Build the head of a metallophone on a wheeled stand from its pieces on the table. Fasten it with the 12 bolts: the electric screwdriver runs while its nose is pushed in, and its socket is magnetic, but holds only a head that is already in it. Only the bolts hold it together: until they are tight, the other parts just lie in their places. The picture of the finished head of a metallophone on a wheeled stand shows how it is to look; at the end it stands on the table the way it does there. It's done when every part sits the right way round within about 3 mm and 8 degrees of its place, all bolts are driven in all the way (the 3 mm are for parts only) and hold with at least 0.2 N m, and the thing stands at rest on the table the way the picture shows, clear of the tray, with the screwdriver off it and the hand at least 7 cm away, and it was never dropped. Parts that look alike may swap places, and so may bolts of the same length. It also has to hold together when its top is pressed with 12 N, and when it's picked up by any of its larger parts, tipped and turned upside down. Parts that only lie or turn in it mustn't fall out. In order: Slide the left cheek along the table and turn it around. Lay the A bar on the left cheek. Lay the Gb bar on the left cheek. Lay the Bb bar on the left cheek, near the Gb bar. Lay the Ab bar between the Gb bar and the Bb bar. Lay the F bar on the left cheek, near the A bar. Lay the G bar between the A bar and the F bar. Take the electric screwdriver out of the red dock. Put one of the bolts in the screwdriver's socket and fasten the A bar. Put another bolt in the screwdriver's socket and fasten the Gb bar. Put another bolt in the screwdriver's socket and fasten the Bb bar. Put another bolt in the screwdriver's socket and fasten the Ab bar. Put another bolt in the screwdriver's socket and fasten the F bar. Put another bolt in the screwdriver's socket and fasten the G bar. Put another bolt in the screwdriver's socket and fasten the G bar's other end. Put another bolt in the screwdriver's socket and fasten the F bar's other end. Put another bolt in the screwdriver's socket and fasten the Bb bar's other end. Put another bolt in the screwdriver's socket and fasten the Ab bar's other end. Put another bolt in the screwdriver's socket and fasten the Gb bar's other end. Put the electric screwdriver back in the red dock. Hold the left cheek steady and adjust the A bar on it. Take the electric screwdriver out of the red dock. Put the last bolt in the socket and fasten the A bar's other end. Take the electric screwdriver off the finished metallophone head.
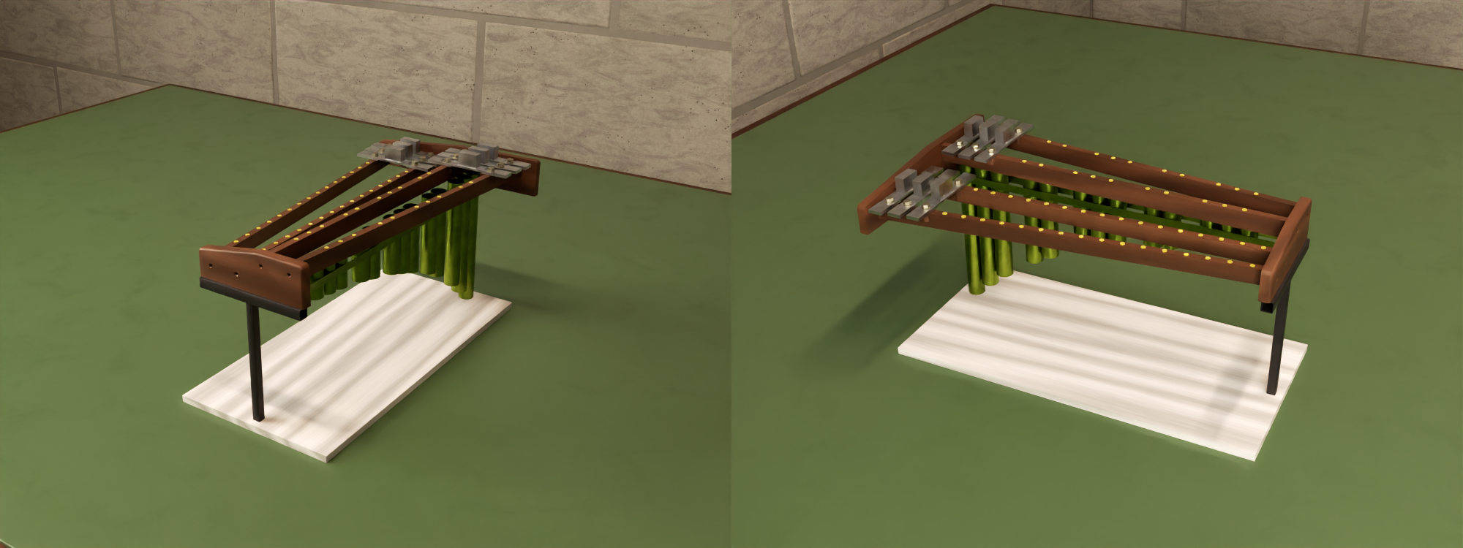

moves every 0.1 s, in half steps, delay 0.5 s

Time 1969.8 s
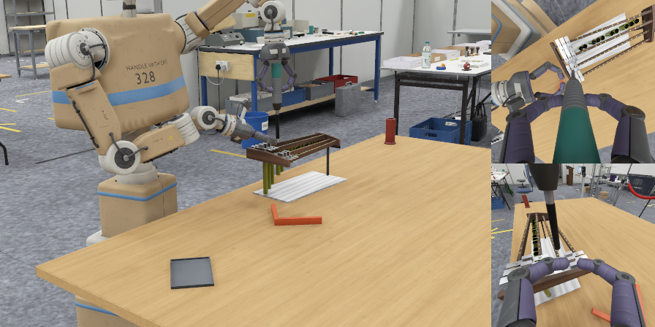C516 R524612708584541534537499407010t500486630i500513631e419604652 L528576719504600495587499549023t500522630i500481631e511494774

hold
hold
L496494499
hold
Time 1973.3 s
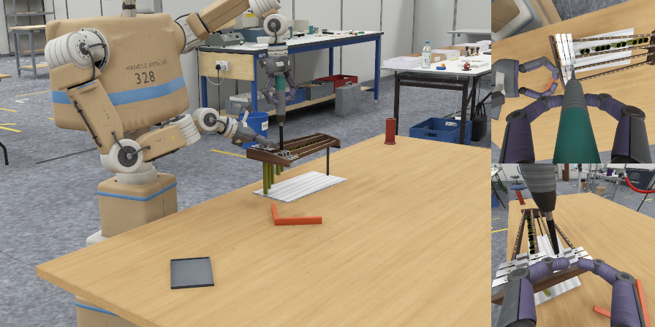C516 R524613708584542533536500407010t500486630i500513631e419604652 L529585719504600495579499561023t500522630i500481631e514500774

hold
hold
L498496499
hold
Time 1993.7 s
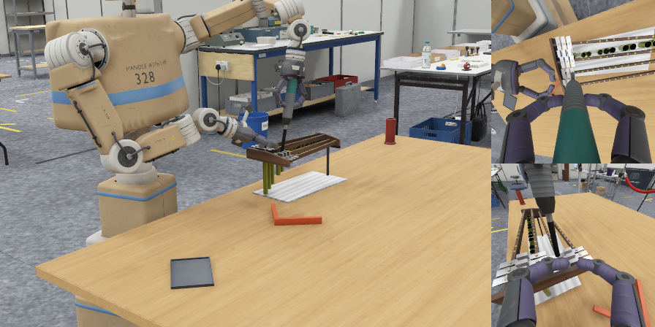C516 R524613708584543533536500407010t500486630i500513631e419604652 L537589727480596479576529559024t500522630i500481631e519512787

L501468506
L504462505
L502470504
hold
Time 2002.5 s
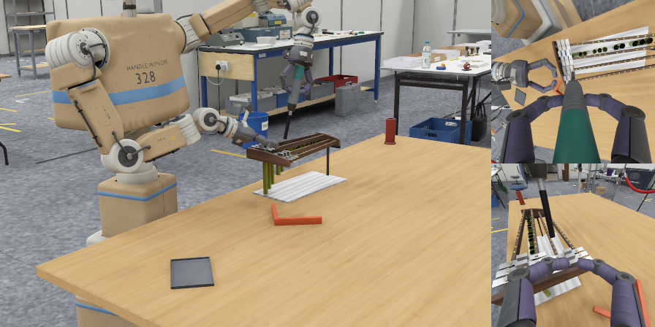C516 R524613708585542532536500407010t500486630i500513631e419604652 L540577726483597483580524556023t500522630i500481631e515500778

L498530503
L499516502e504508498
L497504500
hold
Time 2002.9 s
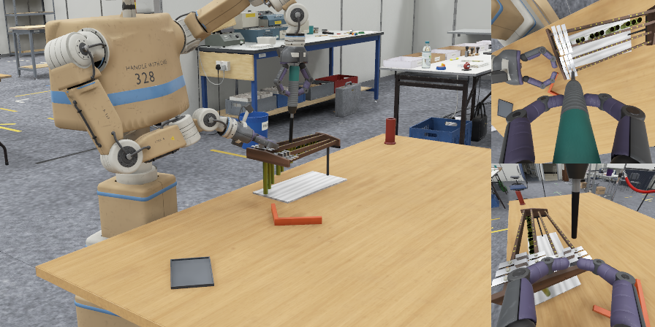C516 R524613708585542533536500407010t500486630i500513631e419604653 L538580711499600500586501551023t500522630i500481631e512500759

hold
hold
L497496500
hold
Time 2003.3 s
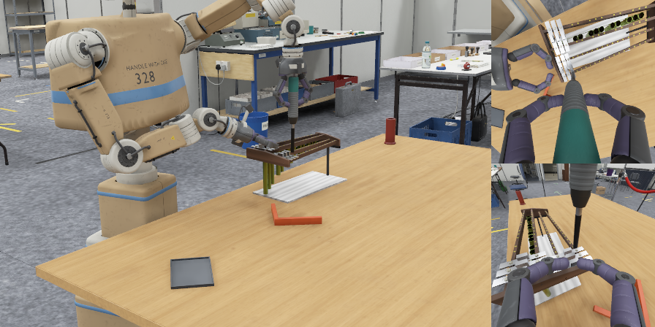C516 R524613708584542533536500407010t500486630i500513631e419604653 L538586711500600501586499551023t500522630i500481631e513502759

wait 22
L497498498
L496502495
L496504495
hold
hold
L494498501
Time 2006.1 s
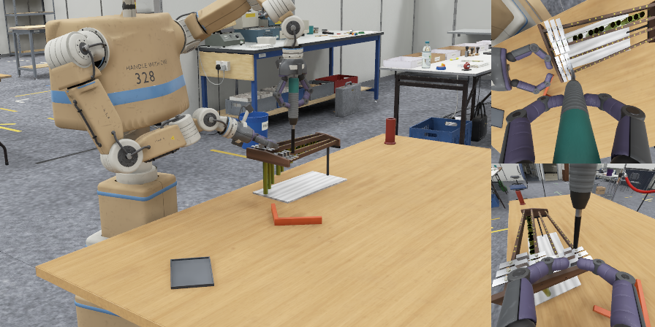C516 R524613708584542533536500407010t500486630i500513631e419604652 L538586711500600501586499551023t500522630i500481631e513502759

hold
hold
hold
hold
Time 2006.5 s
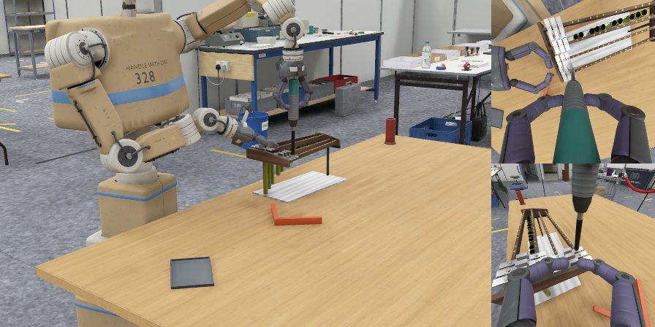C516 R524613708584542533536500407010t500486630i500513631e419604653 L538587710500600501586499551023t500522630i500481631e513503758

hold
hold
hold
hold
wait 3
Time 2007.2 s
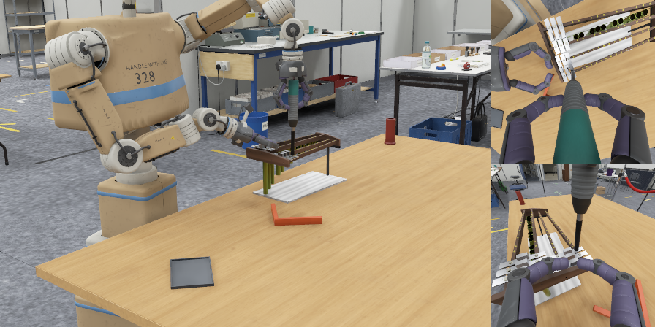C516 R524613708584542533536500407010t500486630i500513631e419604652 L538587711500600501586499551023t500522630i500481631e513503758

hold
hold
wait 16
L497500500
L497506500
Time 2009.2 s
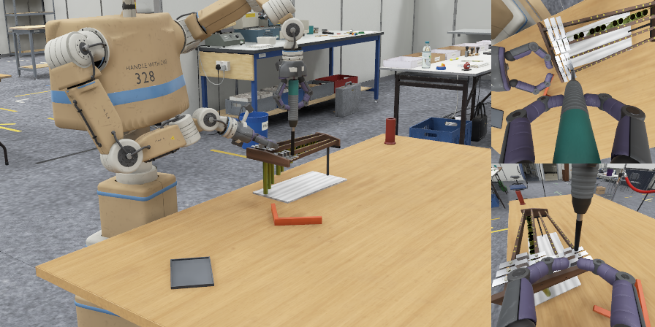C516 R524613708584542533536500407010t500486630i500513631e419604652 L538587711500600501586499551023t500522630i500481631e513503758

L497510500
L497512500
L497512500
L496512499
L494514501
L498516503i500521488
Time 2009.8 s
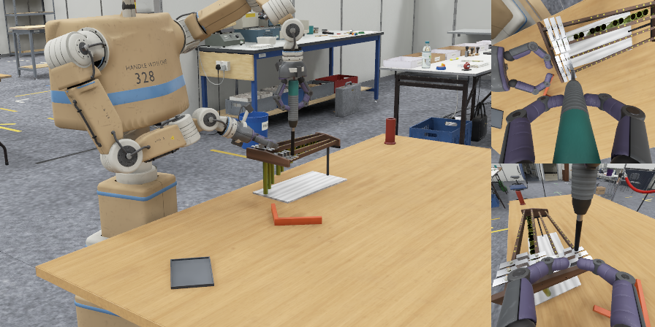C516 R524613708585542533536500407010t500486630i500513631e419604652 L538588711500600501586499551023t500522630i500481631e514503758

L498514503500502500500
L497514508
L497518508t500491497i500516491
L496506502t500494499i500508498
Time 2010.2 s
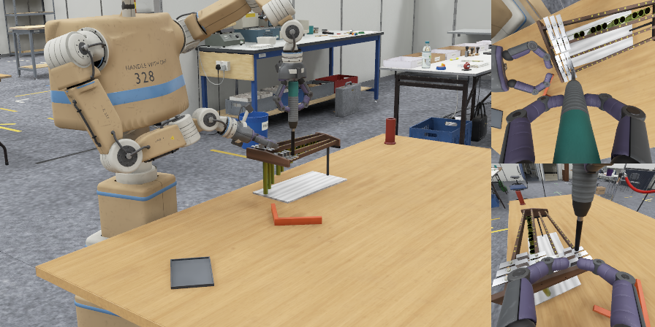C516 R524613708585542533536500407010t500486630i500513631e419604652 L538589710501600500586499551024t500522630i500482631e514504758

L496496499t500493499i500509497
Lt500492497i500511495
Lt500491496i500513493
L497496500t500490496i500514492
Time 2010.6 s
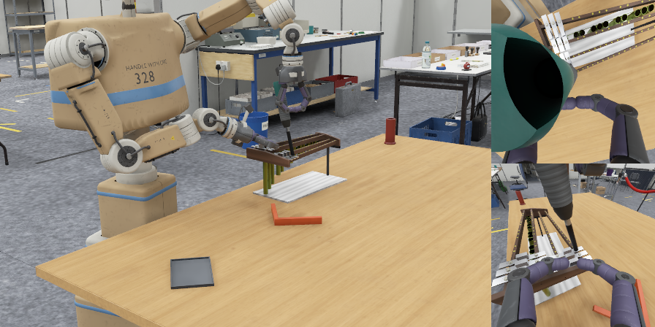C516 R524613708584542533536500407010t500486630i500513631e419604653 L538592711500600500586500550000t500511625i500497623e515505759

hold
Lt500490495i500515490
Li500516490
Lt500490494
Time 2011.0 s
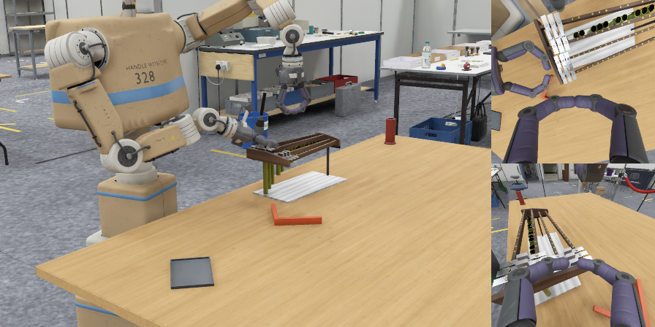C516 R524613708585542533536500407010t500486630i500513631e419604653 L538592710501600500586499550000t500508626i500497627e515505759

hold
Lt500489494i500517489
hold
Li500517488
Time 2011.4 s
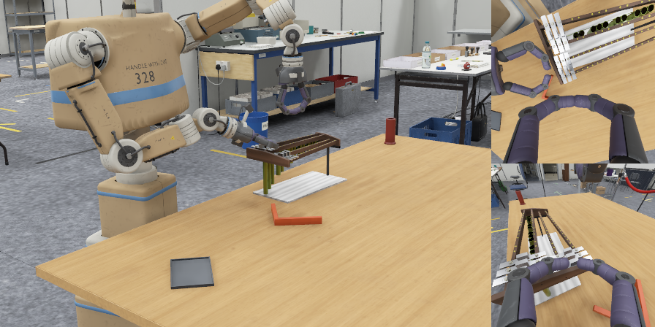C516 R524613708584542533536500407010t500486630i500513631e419604653 L538591711501600500586499550000t500508628i500497628e515505759

Lt500488493
hold
Li500518487
hold
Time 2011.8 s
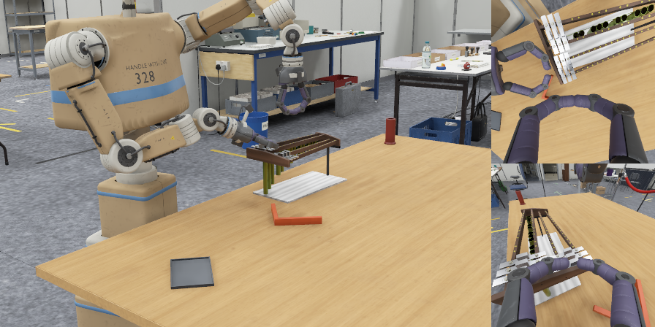C516 R524613708584542533536500407010t500486630i500513631e419604653 L538591711501600500586499550000t500507629i500497629e515505759

hold
hold
hold
hold
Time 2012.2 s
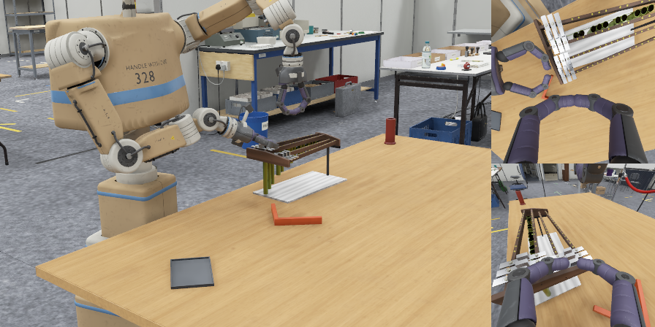C516 R524613708584542533536500407010t500486630i500513631e419604653 L538591711501600500586499550000t500507629i500497629e515505759

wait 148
R489494484493490489500 L496482502t500492494i500513490
R475488460482474471500 L495460506t500505500i500496498
R459484435469456456500 L482446519t500519501i500482501
R448482417460444447500e470476340 L467440535t500521502i500476502
R441480409455436450500 L458442551t500519502i500475503e482452559
R437476405450432456500 L453448557t500510501i500484501
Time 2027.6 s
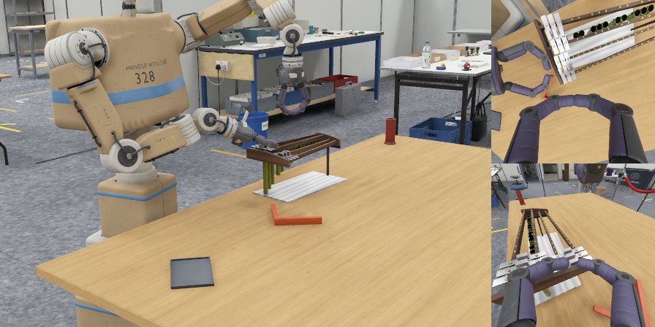C516 R523613707585541534538497408010t500486630i500513631e418604650 L538590711501600500586499550000t500507629i500497629e515505759

R438472407447434464500 L453452560t500506501e479462562
R441470409445438470500 L457456558e473462558
R443468410443442479500 L461460551
R444470409440446489500 L467468543t500500499
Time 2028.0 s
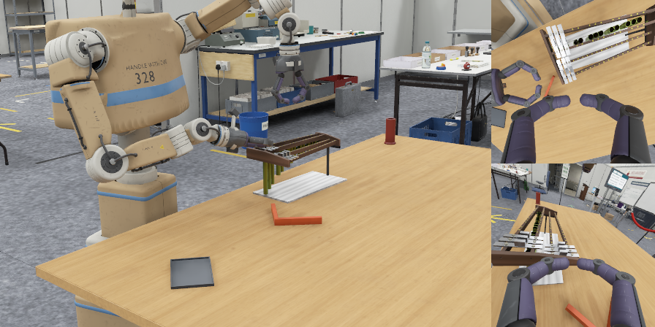C516 R514609692579525556560458432010t500486630i500513631e412600621 L533579717501600500586499550034t500527631i500476631e512496768

R445470407438452498500 L478480528
R449470410439460503500 L489492514t500499499
R446468410437468509500 L496496505e497494498
R443468413439476516500e530390478
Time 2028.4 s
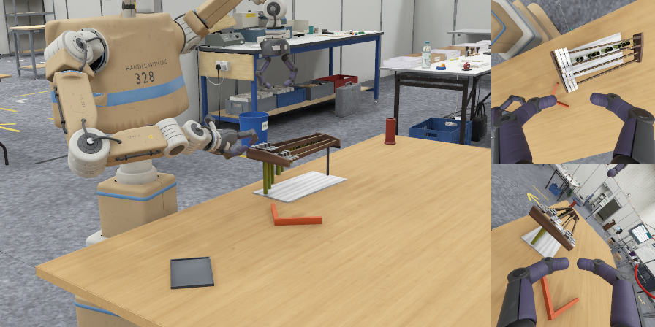C516 R502605676560533573566428478010t500486630i500513631e411580596 L525571728502600500586499550048t500533632i500468631e507489781

R443468413440486522500e528380484
R445468414442494523500e526378492
R444468416445502526500e522382504
R444468416450510529500e519388512 Le501498498
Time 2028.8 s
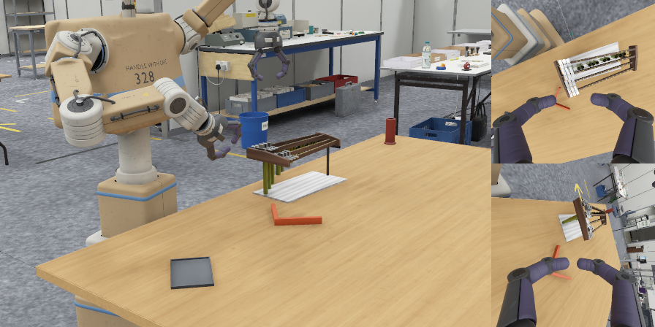C516 R489600654536567565563432536010t500486630i500513631e415558585 L522568732501600500586499550048t500533630i500468631e505487785

R445474417454518530500
R447480418461524528500
R451476426469526524500
R458480440478524521500
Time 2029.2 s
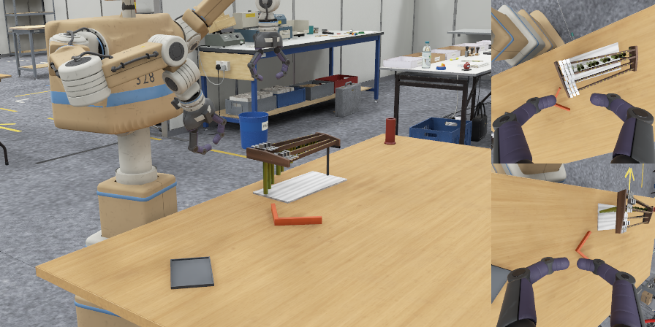C516 R479595637523590538568457560010t500486630i500513631e419535583 L522568732501600500586499550048t500533630i500468631e505486785

R474486462487516513500
hold
R496496499
R498496503499500502500
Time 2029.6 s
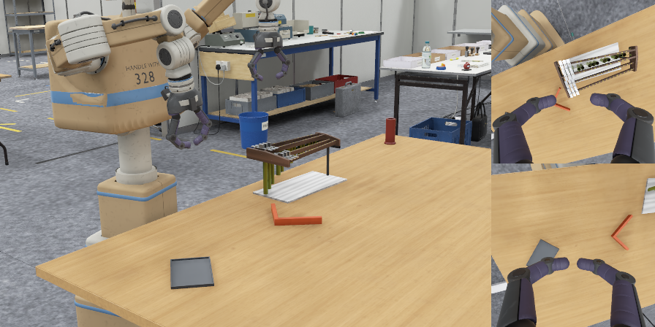C516 R466590617505600506583492556010t500486630i500513631e418516585 L522568732501600500586499550048t500533630i500468631e505487785

hold
hold
R499498502
hold
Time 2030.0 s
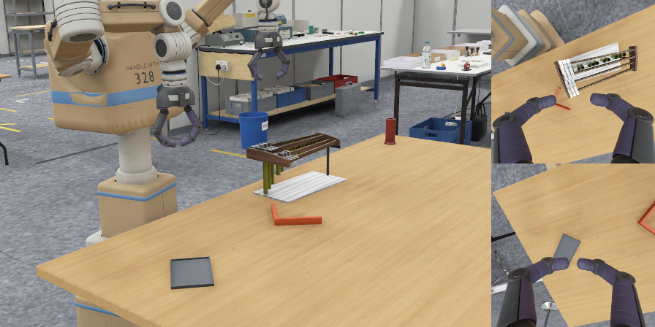C516 R463589611500600500587500550010t500486630i500513631e417511587 L522568732501600500586499550048t500533630i500468631e505487785

hold
hold
hold
hold
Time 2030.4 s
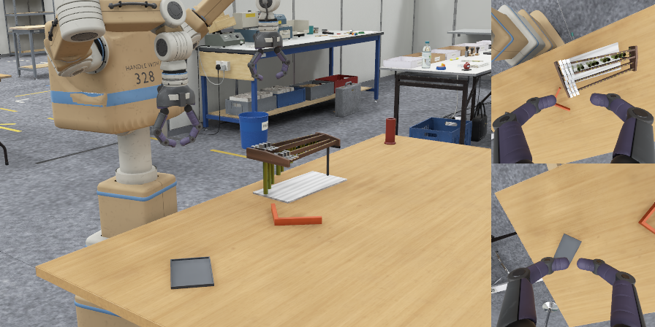C516 R463589612499600500587501550010t500486630i500513631e417511587 L522568732501600500586499550048t500533630i500468631e505487785

hold
hold
hold
hold
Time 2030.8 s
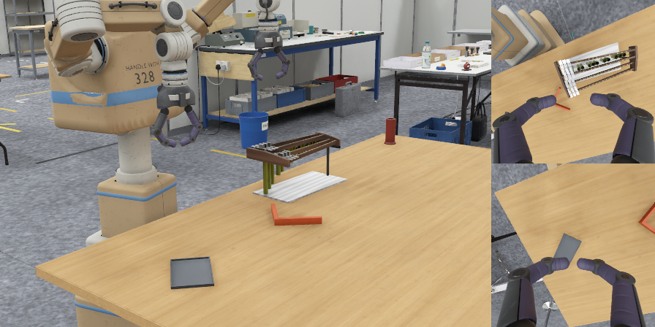C516 R463589611499600500587501550010t500486630i500513631e418511587 L522568732501600500586499550048t500533630i500468631e505487785

hold
hold
hold
hold
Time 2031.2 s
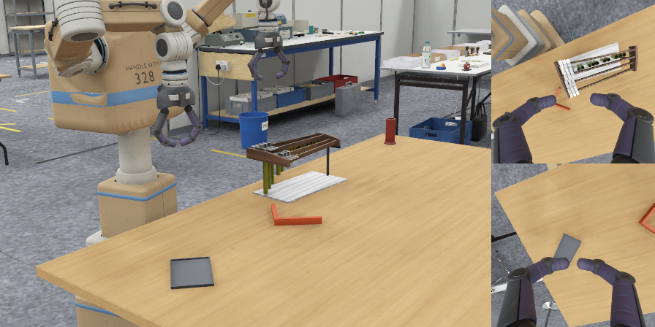C516 R463589612499600500587501550010t500486630i500513631e418511587 L522568732501600500586499550048t500533630i500468631e505487785

done
